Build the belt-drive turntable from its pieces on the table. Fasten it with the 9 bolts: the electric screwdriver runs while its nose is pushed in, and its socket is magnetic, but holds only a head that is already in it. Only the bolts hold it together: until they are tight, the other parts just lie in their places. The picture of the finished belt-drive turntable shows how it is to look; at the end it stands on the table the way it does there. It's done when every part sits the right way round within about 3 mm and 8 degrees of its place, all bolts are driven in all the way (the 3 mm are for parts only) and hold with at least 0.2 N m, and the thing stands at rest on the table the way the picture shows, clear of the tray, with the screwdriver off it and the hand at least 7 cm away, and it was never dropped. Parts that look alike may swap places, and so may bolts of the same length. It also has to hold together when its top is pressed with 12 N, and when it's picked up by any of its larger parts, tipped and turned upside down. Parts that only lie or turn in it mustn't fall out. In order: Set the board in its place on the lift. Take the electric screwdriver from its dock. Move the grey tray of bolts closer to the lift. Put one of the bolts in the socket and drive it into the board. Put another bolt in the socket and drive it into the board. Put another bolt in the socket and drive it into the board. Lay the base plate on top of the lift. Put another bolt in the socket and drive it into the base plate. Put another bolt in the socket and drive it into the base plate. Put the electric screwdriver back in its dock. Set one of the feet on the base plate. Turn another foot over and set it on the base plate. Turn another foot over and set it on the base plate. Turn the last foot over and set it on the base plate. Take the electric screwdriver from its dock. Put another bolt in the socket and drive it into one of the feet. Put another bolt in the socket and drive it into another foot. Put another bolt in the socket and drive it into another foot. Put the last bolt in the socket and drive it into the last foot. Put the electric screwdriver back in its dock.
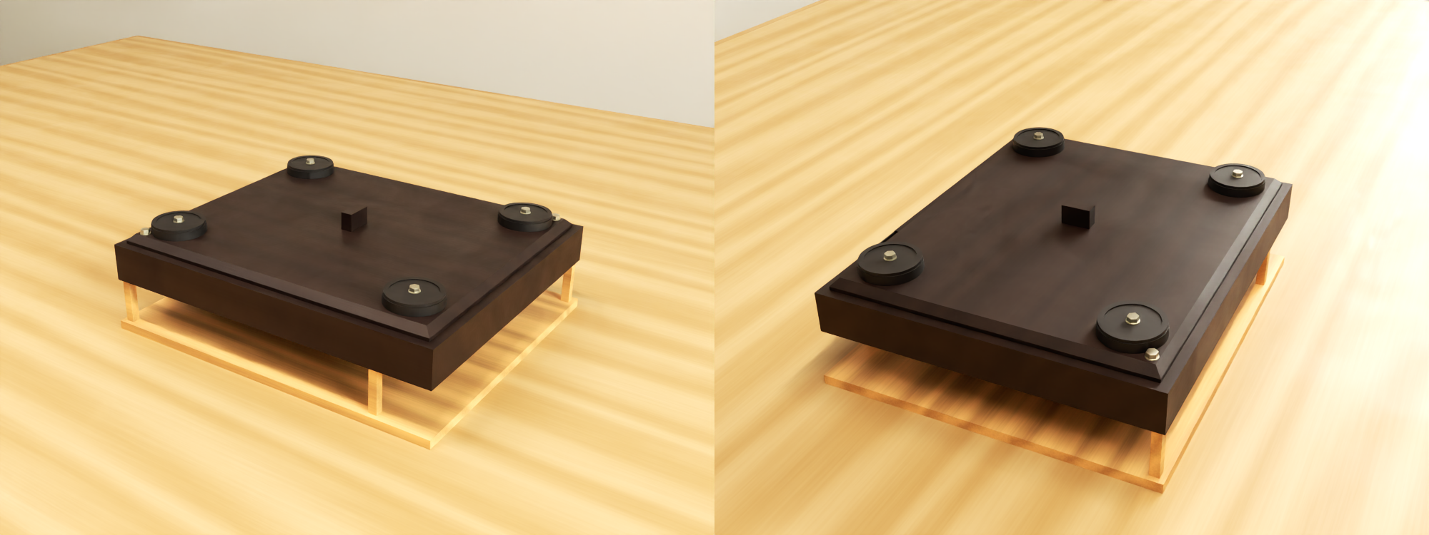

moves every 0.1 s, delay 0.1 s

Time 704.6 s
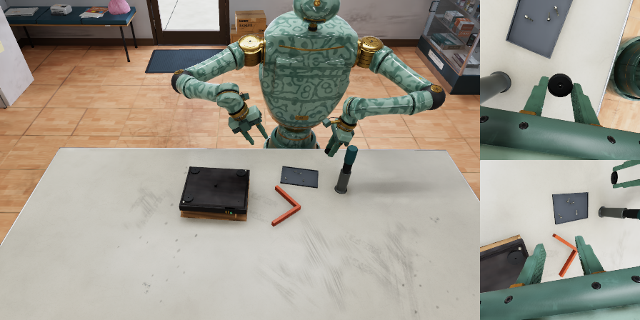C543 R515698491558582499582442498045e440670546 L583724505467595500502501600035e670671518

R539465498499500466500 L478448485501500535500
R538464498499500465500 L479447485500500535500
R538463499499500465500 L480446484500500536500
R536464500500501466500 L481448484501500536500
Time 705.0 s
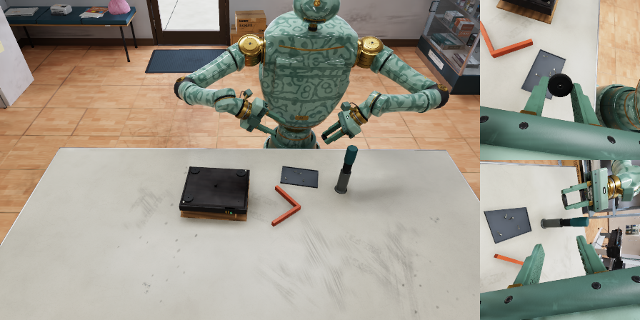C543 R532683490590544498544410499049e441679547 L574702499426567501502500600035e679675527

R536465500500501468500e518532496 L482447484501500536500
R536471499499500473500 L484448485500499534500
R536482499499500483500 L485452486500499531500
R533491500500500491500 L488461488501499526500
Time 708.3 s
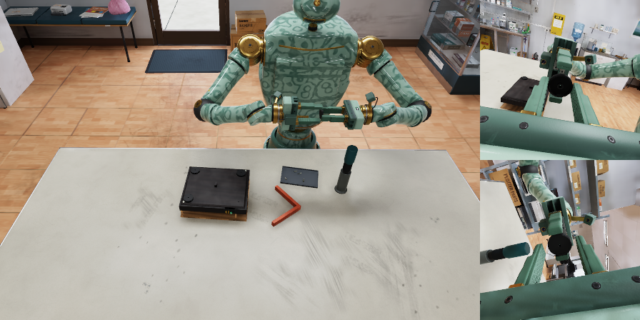C543 R564669489600498498498400500047e460697536 L564669489400499501501500600035e672695530

hold
hold
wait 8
R500500500500500500493
hold
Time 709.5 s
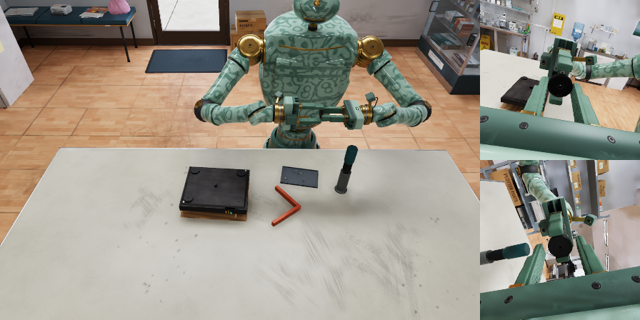C543 R565669489600498498498400500047e461697536 L564669489400499501501500600035e672695530

R500499501500500500493
hold
R500500501500500500493
hold
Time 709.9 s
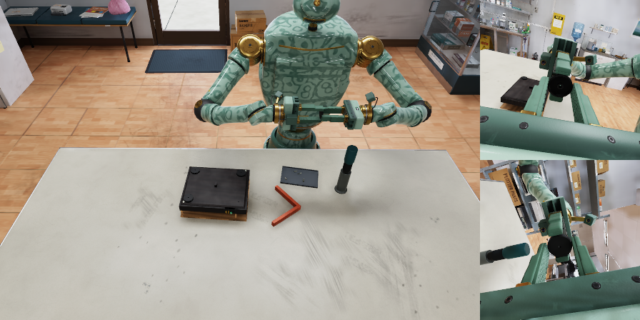C543 R565669489600498498498400500035e461697536 L564669489400499502502500600035e672695530

hold
R500499501500500501504
hold
R500500501500500500500
hold
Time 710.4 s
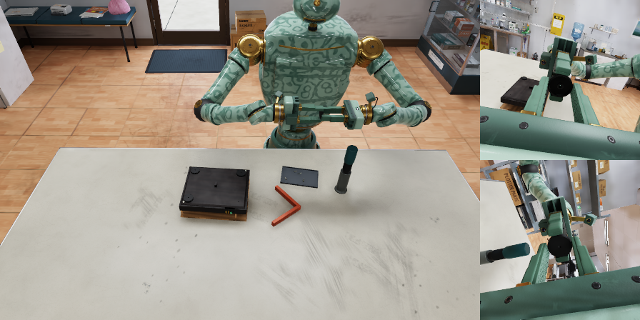C543 R565669489600499498499400500035e460696536 L564669489400499502502500600035e672695530

hold
hold
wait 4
L500499500500500500514
L500499500500500500511
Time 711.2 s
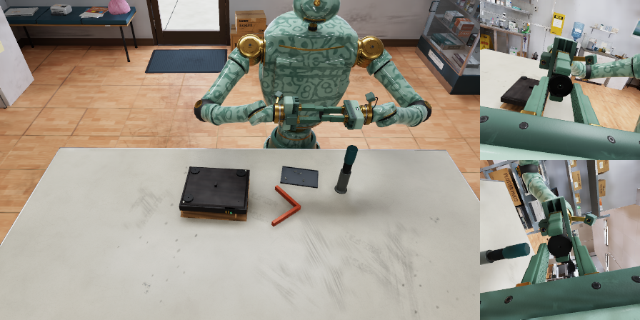C543 R565669489600499498499400500035e461697536 L564669489400499502502500600040e672695530

hold
L500500501
hold
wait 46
R497499501 L502499501
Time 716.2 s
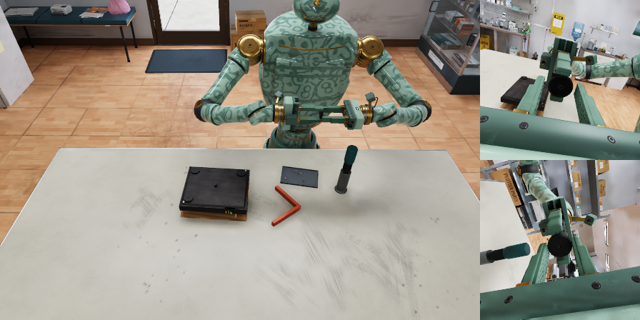C543 R565669489600499498499400500035e460697536 L564669489400499502502500600046e672695530

R492499501 L508499501
R484503498500500503500 L516500501500500499500
R475511494502500509500 L526502501500500496500
R468519488504500516500e479474502 L534505500499500488500
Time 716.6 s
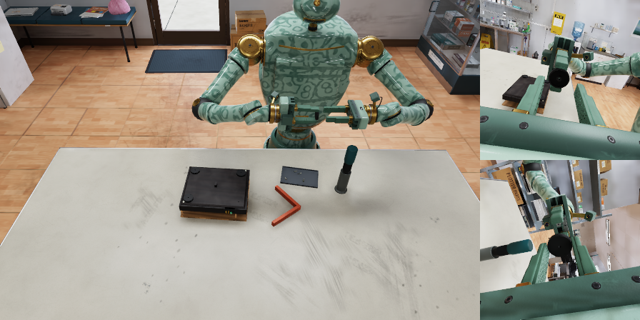C543 R560670488600502498502400499035e458696537 L569669489400501502502499600046e674694532

R466528481506500524500 L539510500499500478500
R464533476506501529500 L541512500500500471503
R462533475506503530500 L543513500500500468500
R460533475506504531500 L543513500499500467497
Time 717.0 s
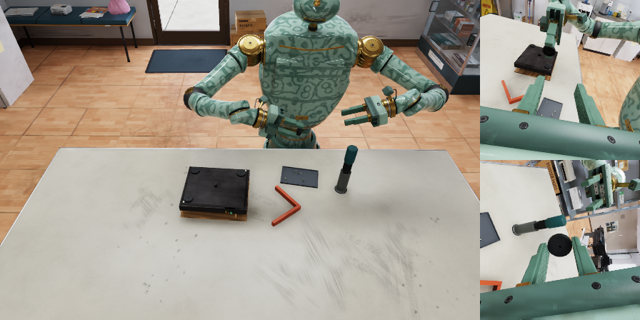C543 R544683479593537498537408490035e451684536 L586674489406534501501500600046e685681536

R460533475506504531500 L543513500500500466500
R460534475506504531500 L543513500500500466500
R460533476505505530500 L544513500499501467500
R458532476504506530500 L545512501499501467500
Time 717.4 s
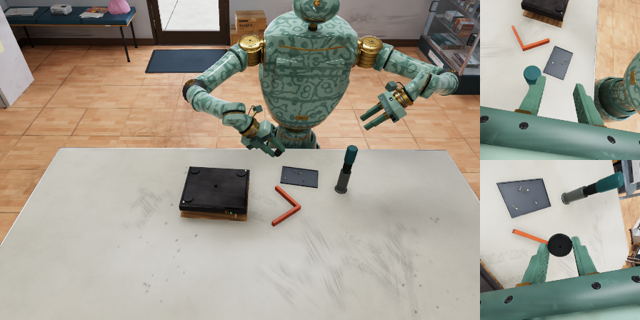C543 R526698469567574499572434479035e452672531 L605679489433574500501501600043e690665536

R457531476503506531500e515482484 L546511501500500466500
R457531476502506531500 L545509500500500467503
R457531476502506531500 L543507500499500468500
R463530479501505527500 L536505500499500473496
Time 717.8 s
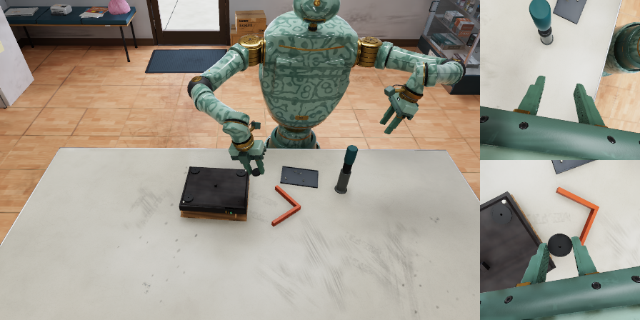C543 R507711458528596500591473469035e458665524 L624684489475597500502501600046e689654535

R472530484500504521500 L525503499500500481500
R483528490500502514500 L515501499500500489500
R494521496499501506500 L506500500500500495500
R500513500
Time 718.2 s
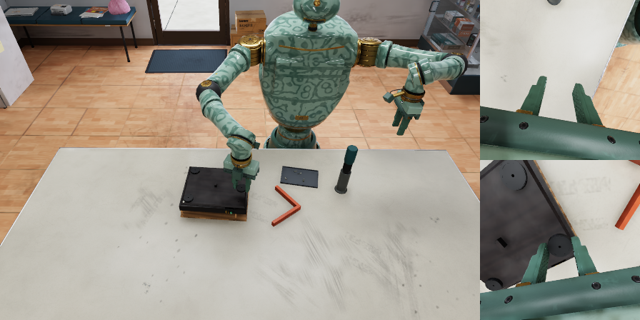C543 R495723452501600501593499464035e467666519 L634685488498600499502501600040e688648534

hold
hold
hold
R501500501
hold
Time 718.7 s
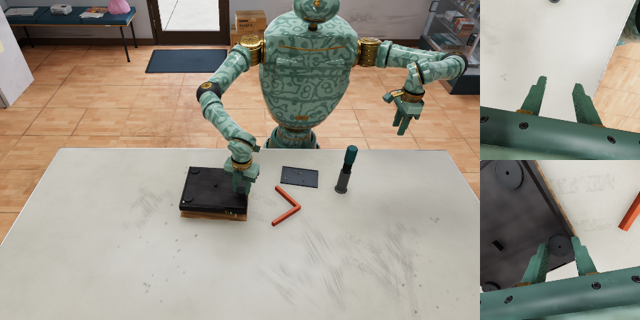C543 R496726452501600500593499463035e467668519 L634685488499600499502501600040e688647534

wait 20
R500500500
R498501497
R497502493
R495504487
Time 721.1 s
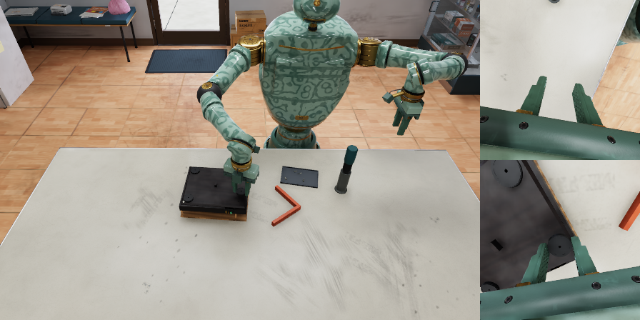C543 R495726451502600500593499463035e467668519 L634685488499600499502501600040e688647534

R494507483
R495508487
R497507493
R499504498
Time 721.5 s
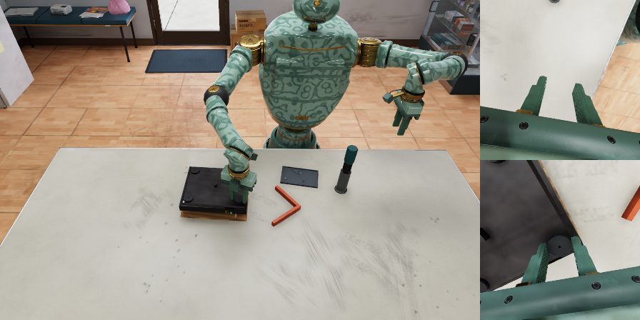C543 R493729445502600500593499464035e474670516 L634685488499600499502501600040e688647534

hold
R500500501
hold
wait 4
R500501500
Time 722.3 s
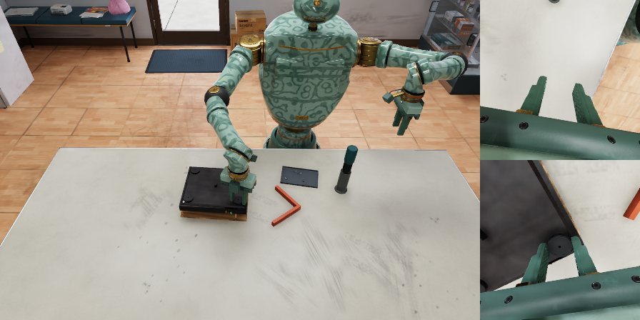C543 R493730445501600500593499463035e474670515 L634685488499600499502501600040e688647534

R501503500
R501503500
R500499501
R500499500
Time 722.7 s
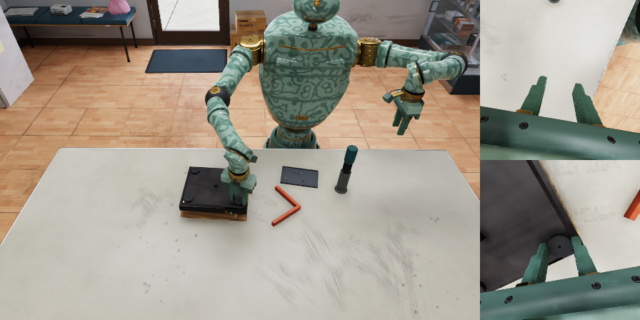C543 R493731445501600500593499464035e475671515 L634685488499600499502501600040e688647534

hold
hold
hold
hold
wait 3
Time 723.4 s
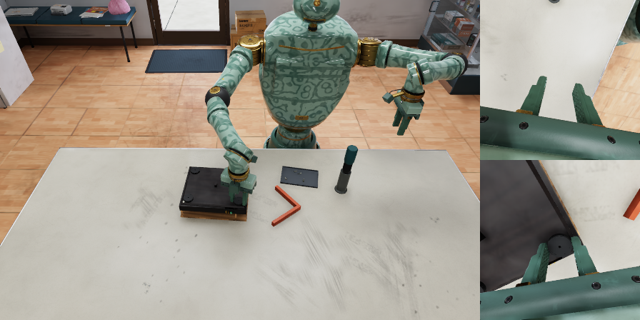C543 R493731445501600500593499464035e475671515 L634685488499600499502501600040e688647534

R500500501500500500515
R500500501500500500510
hold
R500499500
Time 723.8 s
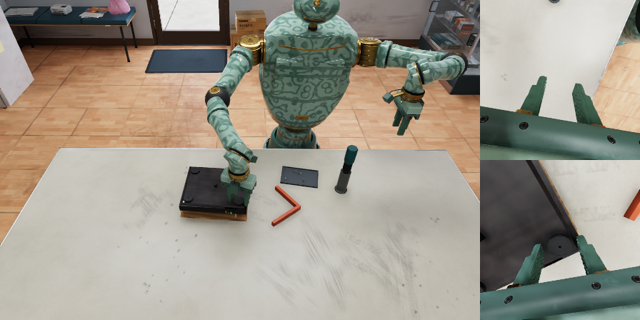C543 R493731445501600500593499463045e475671515 L634685488499600499502501600040e688647534

hold
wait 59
R500496501
R500491501
R503482502500501500500
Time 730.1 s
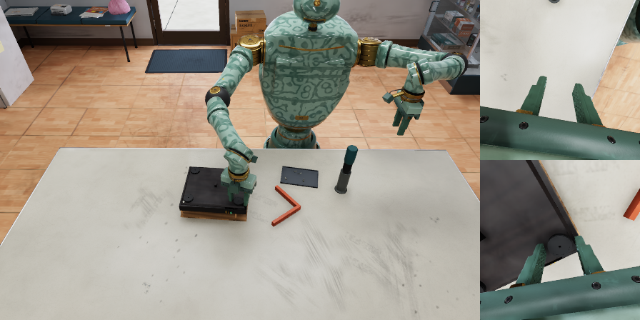C543 R493731445501600500593499463045e475670515 L634685488499600499502501600040e688647534

R509474503500503499500
R521472506500508498503
R535476511500513497500
R544480513501516497503
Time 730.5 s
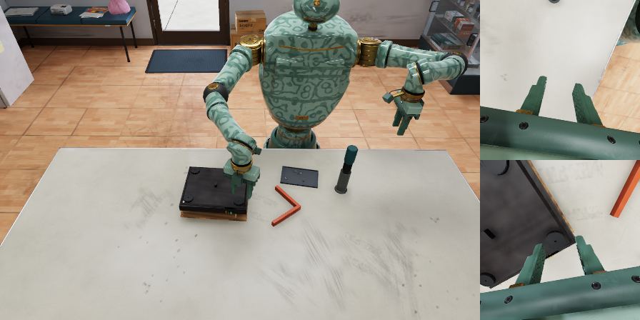C543 R498721446503600499591497458048e473666515 L634685488499600499502501600040e688647534

R547483514501517497500
R548482515501517496500
R547482516501517496500e510485495
R546481516501517496505
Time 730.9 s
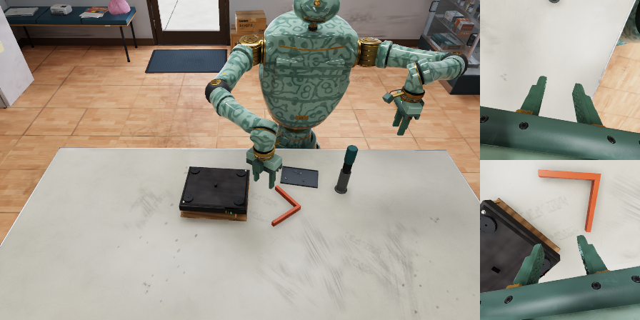C543 R517713452507600498577493437051e476662514 L634685488499600499502501600040e688647534

R545482515502517496500
R545482514502517496500
R546481514502517496500
R546481514502517496505
